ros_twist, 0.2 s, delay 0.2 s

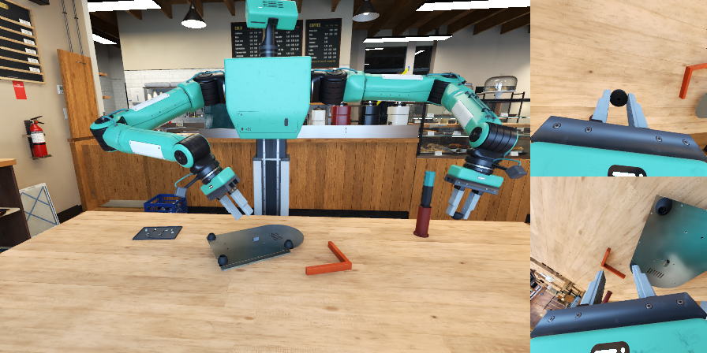R 516 -38 172, 0 60 -80, -60 -64 -48, 46. L 448 547 161, 0 -24 -97, 0 -97 24, 27. Base. Camera 1146 82 431, -97 -9 -24, -9 100 -1

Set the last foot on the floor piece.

right_twist: {linear: {x: -0.011, y: 0.051, z: 0.080}, angular: {x: 0.60, y: 0.47, z: -0.42}}
right_gripper: {position: 0.046}
left_twist: {linear: {x: 0.032, y: -0.225, z: 0.063}, angular: {x: -0.63, y: 0.00, z: 0.00}}
left_gripper: {position: 0.015}
cmd_vel: {linear: {x: 0.000, y: 0.000}, angular: {z: 0.00}}
